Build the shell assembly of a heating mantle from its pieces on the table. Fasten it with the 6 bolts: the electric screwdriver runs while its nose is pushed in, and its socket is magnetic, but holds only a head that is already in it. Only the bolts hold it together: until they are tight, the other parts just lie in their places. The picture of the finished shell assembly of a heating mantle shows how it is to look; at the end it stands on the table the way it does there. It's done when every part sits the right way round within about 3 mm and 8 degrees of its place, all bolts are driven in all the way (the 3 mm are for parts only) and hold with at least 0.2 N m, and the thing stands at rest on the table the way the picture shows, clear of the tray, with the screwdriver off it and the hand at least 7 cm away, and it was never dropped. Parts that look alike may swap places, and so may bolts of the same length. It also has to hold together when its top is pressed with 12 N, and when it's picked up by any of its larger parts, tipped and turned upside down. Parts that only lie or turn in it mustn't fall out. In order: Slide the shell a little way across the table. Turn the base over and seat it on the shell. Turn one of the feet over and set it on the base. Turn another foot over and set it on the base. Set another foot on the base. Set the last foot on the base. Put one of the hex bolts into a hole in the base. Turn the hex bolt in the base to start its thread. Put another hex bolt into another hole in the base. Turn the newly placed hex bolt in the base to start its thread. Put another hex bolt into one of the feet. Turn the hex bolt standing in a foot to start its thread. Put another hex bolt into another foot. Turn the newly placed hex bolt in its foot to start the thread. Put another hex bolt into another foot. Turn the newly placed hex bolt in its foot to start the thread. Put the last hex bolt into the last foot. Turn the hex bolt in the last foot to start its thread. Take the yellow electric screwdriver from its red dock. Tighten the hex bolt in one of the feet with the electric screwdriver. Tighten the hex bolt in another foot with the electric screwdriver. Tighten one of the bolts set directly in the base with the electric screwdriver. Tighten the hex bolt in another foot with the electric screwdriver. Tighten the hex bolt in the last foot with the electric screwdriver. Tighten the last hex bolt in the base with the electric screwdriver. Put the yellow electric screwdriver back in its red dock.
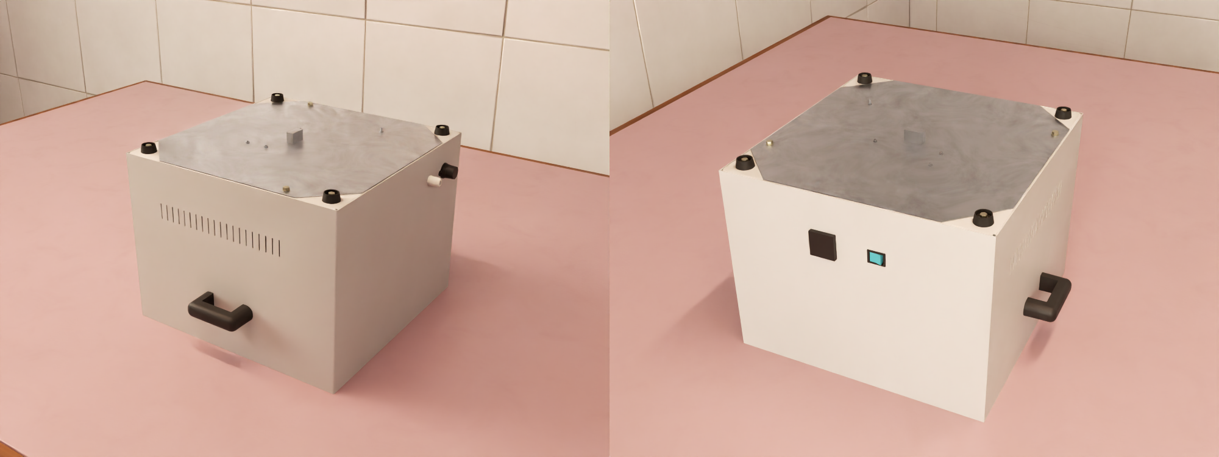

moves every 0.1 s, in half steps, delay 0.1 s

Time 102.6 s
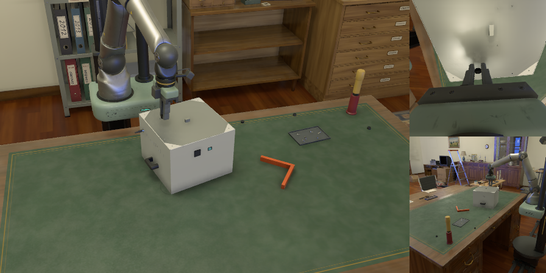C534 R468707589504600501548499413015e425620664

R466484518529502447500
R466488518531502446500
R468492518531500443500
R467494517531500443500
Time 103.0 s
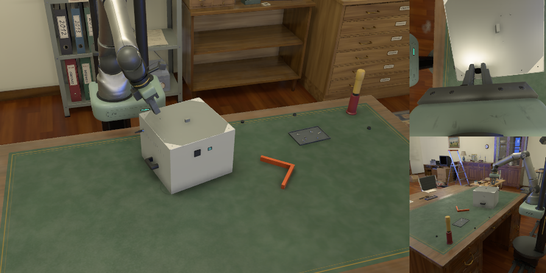C534 R461704593543588522547499412015e415619662

R467494514531502443500
R472498516531502443500
R473500515529502444500
R475502513529502444500
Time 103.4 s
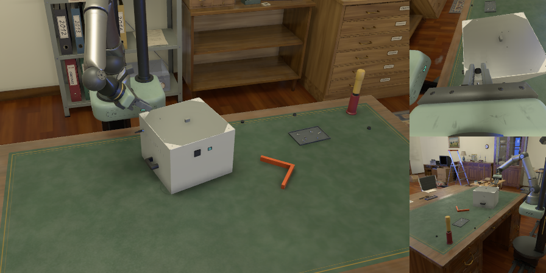C534 R455704596572560536545499411015e409622655

R476504512529500444500
R478506511527500449500
R481506508524500454500
R488506507517502465500
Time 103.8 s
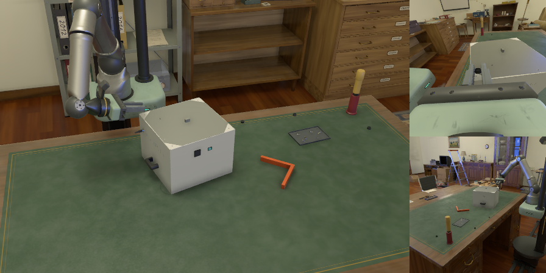C534 R450704598588518543544499410015e401630641

R493506504512500477500
hold
R500502500502500499500
hold
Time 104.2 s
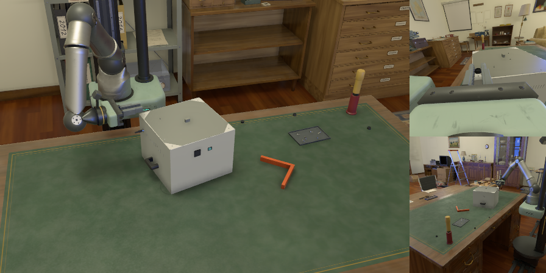C534 R448705599590502544544499410015e397636634

R500500500
hold
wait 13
R507506505
R515516508
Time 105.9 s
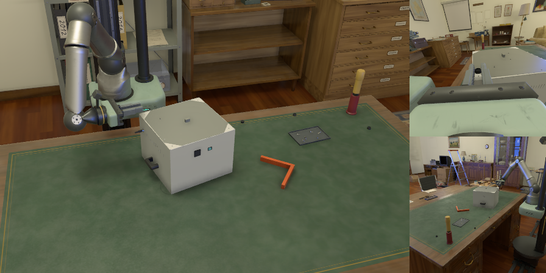C534 R449705599590502544544499410015e397636634

R515522508
R509524505
R504518502
R501512502
